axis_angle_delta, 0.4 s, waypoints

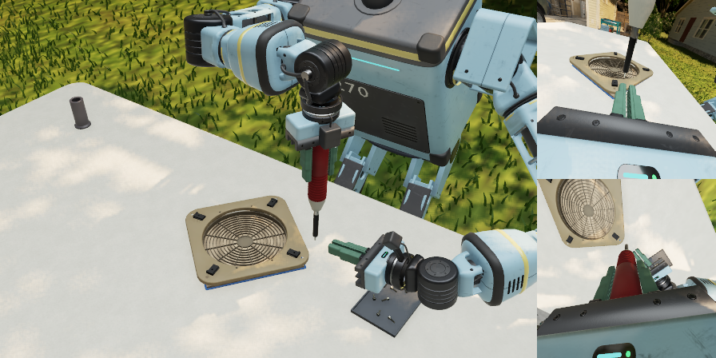R 457 72 251, 0 -1 -100, -87 50 0, 36. L 452 118 77, -1 -99 -15, -100 2 -1, 4. Base. Camera 1142 477 837, -63 -48 -61, -59 81 -2

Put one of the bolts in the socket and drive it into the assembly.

right position: -0.4 0.5 0.0; gripper: 2.6
left position: -0.2 -0.9 -0.1; rotation: -0.97 0.18 0.14 1.8; gripper: 0.8
